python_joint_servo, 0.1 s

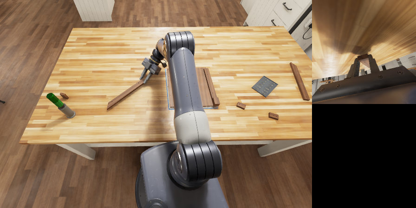R joints 5 74 47 35 88 44, 594 87 795, -35 62 -71, -87 -50 0, 28. Torso joints 471. Base. Camera 8 139 1480, 50 -11 -86, -22 -98 0
arm.servo_j([0.081, 1.292, 0.828, 0.617, 1.539, 0.775])
arm.gripper.move(0.028)
torso.move(0.471)
base.move(0.000, 0.000, 0.000)

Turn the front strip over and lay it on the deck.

arm.servo_j([0.059, 1.186, 0.910, 0.577, 1.503, 0.809])
arm.gripper.move(0.018)
